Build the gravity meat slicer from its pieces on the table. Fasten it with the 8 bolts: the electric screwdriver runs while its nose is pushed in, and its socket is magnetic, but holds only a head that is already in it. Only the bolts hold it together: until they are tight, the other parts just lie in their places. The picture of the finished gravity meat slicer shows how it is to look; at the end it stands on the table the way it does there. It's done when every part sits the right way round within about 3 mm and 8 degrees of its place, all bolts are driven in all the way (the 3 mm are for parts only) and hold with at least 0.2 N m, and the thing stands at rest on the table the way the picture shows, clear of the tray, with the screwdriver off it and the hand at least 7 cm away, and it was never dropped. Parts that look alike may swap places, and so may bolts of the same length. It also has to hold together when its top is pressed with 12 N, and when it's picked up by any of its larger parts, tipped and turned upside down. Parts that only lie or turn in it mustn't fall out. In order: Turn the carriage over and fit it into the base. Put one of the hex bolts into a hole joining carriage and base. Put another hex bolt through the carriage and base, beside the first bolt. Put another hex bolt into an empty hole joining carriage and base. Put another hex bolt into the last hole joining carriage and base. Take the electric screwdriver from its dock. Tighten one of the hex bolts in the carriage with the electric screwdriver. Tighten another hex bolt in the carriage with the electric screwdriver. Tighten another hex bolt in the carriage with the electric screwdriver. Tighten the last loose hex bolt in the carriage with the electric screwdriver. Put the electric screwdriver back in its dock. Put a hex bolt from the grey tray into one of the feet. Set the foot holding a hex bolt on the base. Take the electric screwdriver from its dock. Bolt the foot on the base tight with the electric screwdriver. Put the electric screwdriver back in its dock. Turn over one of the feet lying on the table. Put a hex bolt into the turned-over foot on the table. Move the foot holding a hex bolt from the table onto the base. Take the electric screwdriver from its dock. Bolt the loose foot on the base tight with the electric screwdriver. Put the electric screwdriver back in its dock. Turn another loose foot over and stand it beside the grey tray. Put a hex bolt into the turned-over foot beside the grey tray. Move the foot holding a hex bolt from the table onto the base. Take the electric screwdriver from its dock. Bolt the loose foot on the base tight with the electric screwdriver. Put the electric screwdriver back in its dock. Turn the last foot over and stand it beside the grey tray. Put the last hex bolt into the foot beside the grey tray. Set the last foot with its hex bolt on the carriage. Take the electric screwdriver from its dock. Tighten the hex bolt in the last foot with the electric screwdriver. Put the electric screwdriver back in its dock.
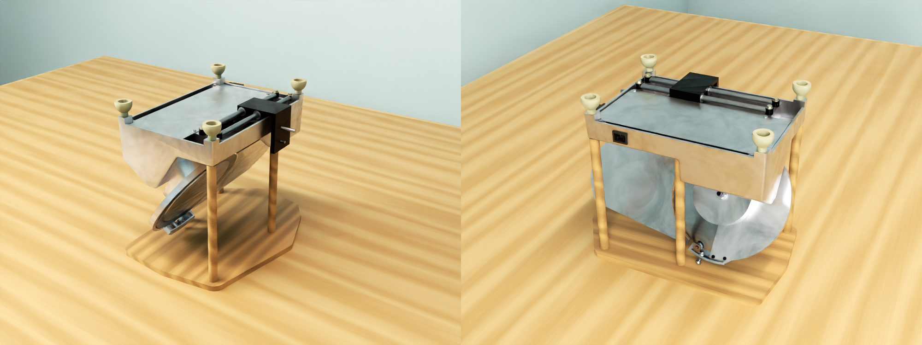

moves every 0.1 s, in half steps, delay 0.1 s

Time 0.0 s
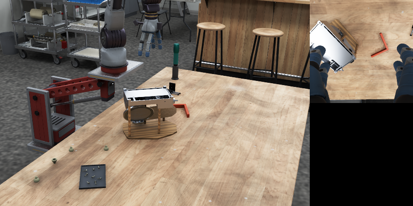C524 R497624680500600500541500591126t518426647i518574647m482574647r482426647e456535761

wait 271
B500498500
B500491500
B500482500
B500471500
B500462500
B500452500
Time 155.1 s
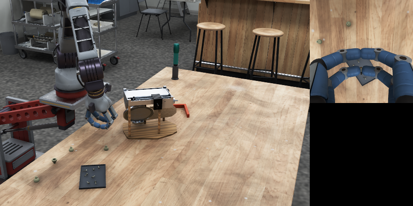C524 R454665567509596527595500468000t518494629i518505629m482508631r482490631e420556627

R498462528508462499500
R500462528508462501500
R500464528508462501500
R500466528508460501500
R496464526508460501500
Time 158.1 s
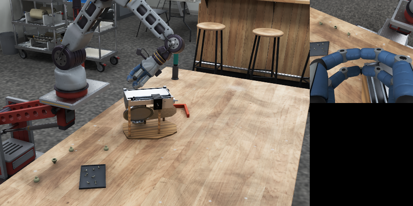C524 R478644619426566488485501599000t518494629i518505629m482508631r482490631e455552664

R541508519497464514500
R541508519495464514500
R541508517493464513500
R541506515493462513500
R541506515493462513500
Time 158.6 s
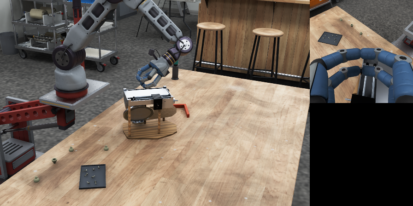C524 R488646623426556462455501589000t518494629i518505629m482508631r482490631e462555672

R541506515493462513500
R541508515491462511500
R541506513489462511500
R543508513487464511500
R543508513487464511500
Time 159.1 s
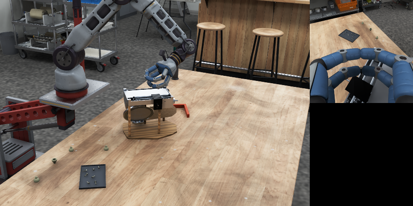C524 R499647626438544435428500569000t518494629i518505629m482508631r482490631e468558681

R541508515487462509500
R539504515485462509500
R537506513485462509500
R539506513485464507500
R537506511483464507500
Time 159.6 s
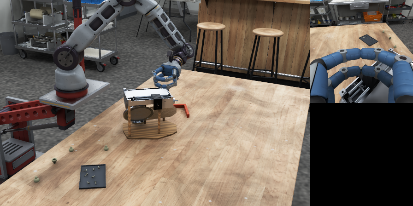C524 R510648629459531414410500543000t518494629i518505629m482508631r482490631e471560688

R537506511484466505500
R531506509488470505500
R525504508490478503500
R518504505492484501500
R510504505496490502500
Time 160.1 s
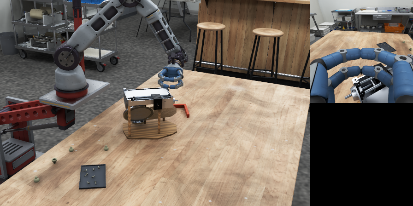C524 R519649631481519404402500519000t518494629i518505629m482508631r482490631e473562692

hold
hold
hold
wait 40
R500504500
R502512498
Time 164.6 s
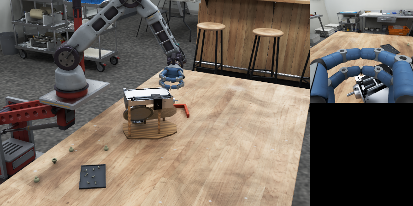C524 R519649632484518403401500516000t518494629i518505629m482508631r482490631e473562693

R502520498
R500522498
R500520500
R500516500
R500510500
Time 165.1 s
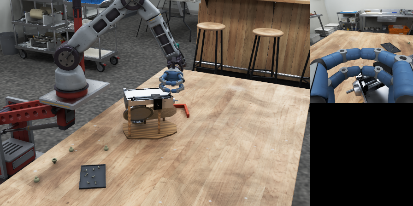C524 R520654631484517403401500516000t518494629i518505629m482508631r482490631e476565693

R500504500
R500502500
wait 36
R500502500
R500506500
R500508500
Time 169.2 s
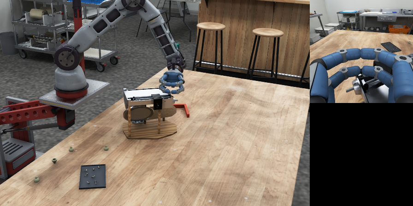C524 R520655631484518403401500516000t518494629i518505629m482508631r482490631e477566693

R500508500500500502500
R500506500
hold
hold
hold
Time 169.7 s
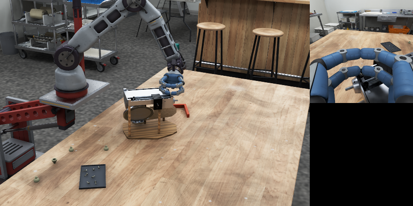C524 R520657631484517403401499516000t518494629i518505629m482508631r482490631e478567693

hold
hold
hold
hold
R500502500
R500504500
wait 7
Rt500504498i500494496m500490494r500510494
Rt500500499i500499499m500495497r500506497
Rt500495501i500505501m500502499r500499499
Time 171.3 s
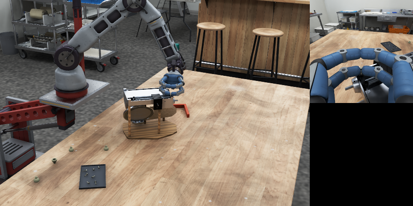C524 R520657631484517403401499516000t518494629i518505629m482508631r482490631e478567693

Rt500494502i500508502m500505500r500497500
Rm500506500r500496500
Rt500497501
Rm500502500
hold
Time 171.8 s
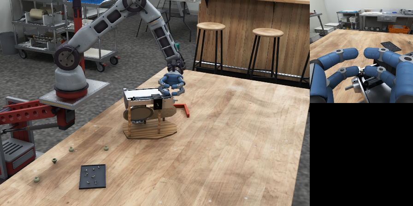C524 R520657631484517403401499516009t518487631i518513631m482513631r482487631e478567693

hold
hold
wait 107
R500498500
R500496500
R500490500
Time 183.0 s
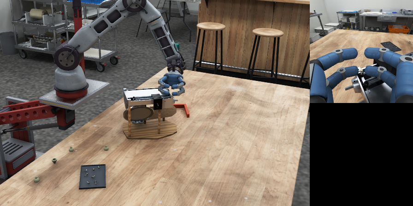C524 R520657631484517403401499516010t518487631i518513631m482513631r482487631e478567693

R500486500
R498480498502502500500
R496478496504504498500t500499500i500502500m500501500r500499500
R491478489508512497500t500495500i500505500m500505500r500495500
R485482481510522497500t500494500i500506500
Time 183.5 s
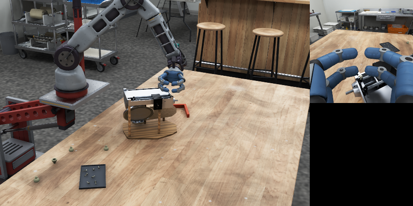C524 R519653631482519404402499518011t518486631i518514631m482514631r482486631e475564692

R478484470517534493500
R473486464521544492500m500502500r500498500
R465488457525552488500
R460494453525556486500m500501500
R456492448524558482500
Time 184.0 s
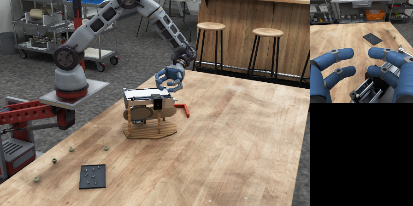C524 R511650623453537420414500551022t518481631i518519631m482518631r482482631e473562684

R456494448522560482500
R454494448520560479500
R454494448516560477500
R452494448514560477500
R454494448512560477500
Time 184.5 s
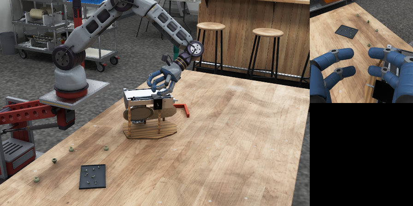C524 R498649610429561464456501590022t518481631i518519631m482519631r482481631e468563663

R454496448508558477500
R452494448504558476500
R452492448502560476500
R450492448500560476500
R450494450498560478500
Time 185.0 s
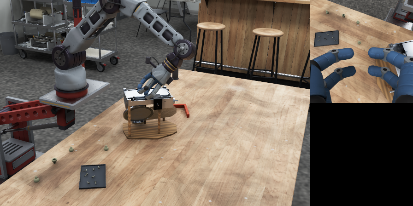C524 R486648598436576503506501600022t518481631i518519631m482519631r482481631e457562647

R450500452496560480500
R453508454493560481500
R455516456493558481500
R457526460491558483500
R459534463489560485500
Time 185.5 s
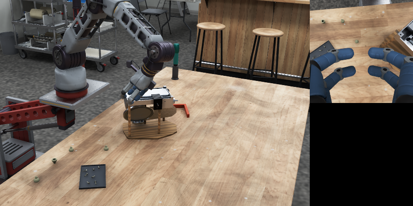C524 R475651587458586528555500583022t518481631i518519631m482519631r482481631e445560636

R461542465487560487500
R463548463487560489500
R463550465487562489500
R464554467487564491500
R462552467485564493500
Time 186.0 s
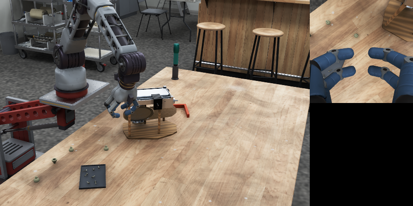C524 R467663578484593533591500542022t518481631i518519631m482519631r482481631e434560629

R464554467486564497500
R462552467486564497500
R462554467486564499500
R462552467488566501500
R466554467490566501500
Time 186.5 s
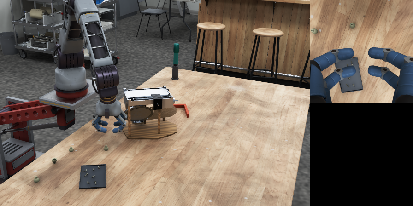C524 R458677570503596526599501486022t518481631i518519631m482519631r482481631e426561624

R466554467490564501500
R466554467490564503500
R464554469492564503500
R462554469494566504500
R462552469496564504500
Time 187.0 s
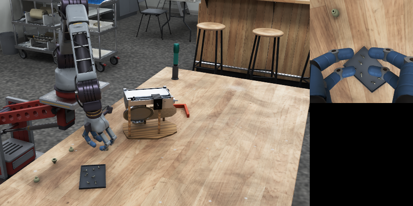C524 R450690561512598515576500435022t518481631i518519631m482519631r482481631e421565618

R464552471496560504500
R470544476496552504500
R474536480498544502500
R483524485500530502500
R489516489500518502500
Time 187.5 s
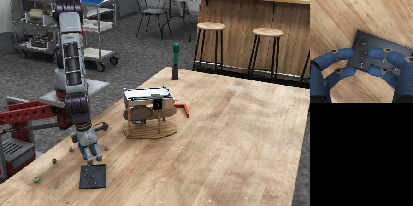C524 R443700555515599507544500410022t518481631i518519631m482519631r482481631e418569613

R496508496498508500500
R498502500498504500500
hold
hold
hold
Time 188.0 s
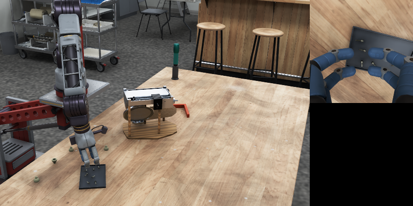C524 R442702554514599506538500408022t518481631i518519631m482519631r482481631e417570612

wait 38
Rt500501500i500499500m500499500r500501500
R500504500t500504500i500496500m500496500r500504500
R500508500498502498500t500505500i500495500m500495500r500505500
R500514498494504498500t500505500i500495500m500495500r500505500
R500520500490504497500i500496500m500496500
R500526500488504495500t500500499i500497498m500497498r500503498
R500526500488504495500t500503497i500493496m500493496r500507496
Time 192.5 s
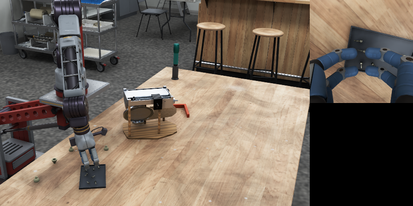C524 R442705554516599501536495407011t518487631i518513631m482513631r482487631e417571612

R500522498492504497500t500505497i500490495m500490495r500510495
R502516500i500492496m500492496
R500510500t500499502i500504503m500504503r500496503
R500506500t500497503
Rr500494503
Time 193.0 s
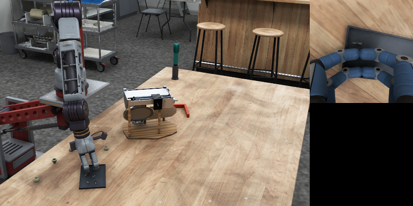C524 R442709554518598496534490406000t518490628i518506627m482507627r482493628e417572611

Rm500504502
hold
hold
hold
Rr500498501
hold
hold
hold
Rr500498501
hold
Rr500497501
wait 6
Rr500499501
hold
hold
hold
hold
hold
R502500498500502500500
R504498498502506500500
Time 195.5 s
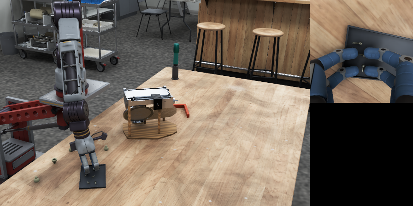C524 R442710554518598497534491407009t518487631i518512630m482513630r482487631e417572611

R508498497508510501500
R508500495510512503500r500501500
R508504495508510503500r500501499
hold
hold
